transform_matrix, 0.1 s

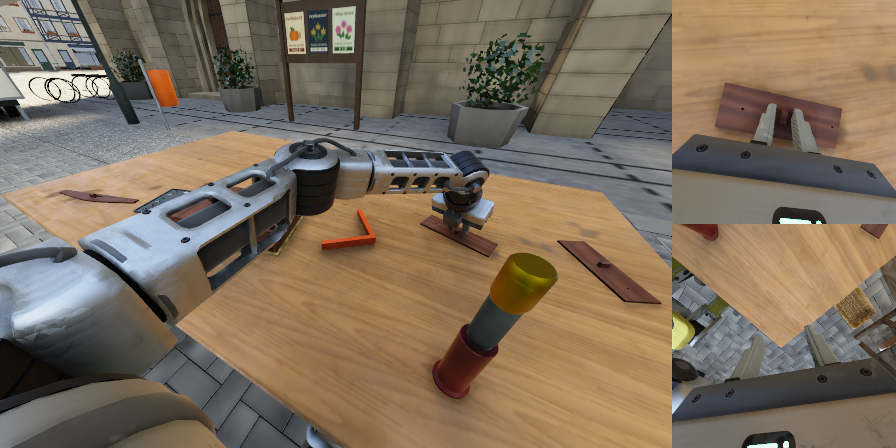R 331 -297 1031, 0 0 -100, 87 -49 0, 56. L 666 -3 783, 50 -16 -85, -31 -95 0, 23. Base. Head 30 36. Camera 116 43 1123, 70 40 -59, 49 -87 0
right matrix: 0.492 0.871 0.001 0.331 0.871 -0.492 -0.001 -0.297 0.000 0.002 -1.000 1.031; gripper: 0.056
left matrix: 0.809 -0.311 0.499 0.666 -0.264 -0.950 -0.165 -0.003 0.525 0.001 -0.851 0.783; gripper: 0.023
base: 0.000 0.000 0.000
head: 0.517 0.627

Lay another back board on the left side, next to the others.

left matrix: 0.809 -0.311 0.499 0.666 -0.264 -0.950 -0.165 -0.003 0.525 0.002 -0.851 0.783; gripper: 0.000
